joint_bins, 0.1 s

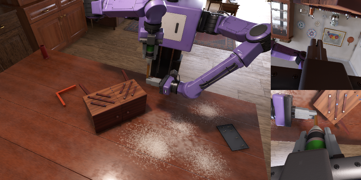R joints 105 19 99 97 -30 -127 111, 425 4 373, 0 0 -100, 26 -97 0, 37. L joints 110 39 36 108 56 -55 50, 425 14 229, -11 -98 -15, 99 -11 0, 2. Torso joints 775. Base. Camera 1066 182 785, -68 -25 -69, -38 93 3

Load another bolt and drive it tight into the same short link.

127 128 129 128 128 127 129 73 128 128 128 128 128 128 128 0 128 128 128 128
